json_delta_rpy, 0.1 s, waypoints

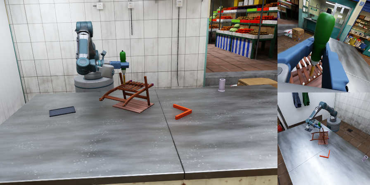R 633 304 269, -23 97 -6, 97 23 0, 25. Base. Camera 1924 324 534, -95 3 -32, 5 100 -3

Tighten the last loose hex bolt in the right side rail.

{"arm": {"position": {"x": 0.2, "y": 0.2, "z": 0.7}, "rotation": {"roll": -0.3, "pitch": 0.0, "yaw": 0.1}, "grip": 0.00}, "base": {"forward": 0.1, "left": -0.5, "turn_left": 0.0}}
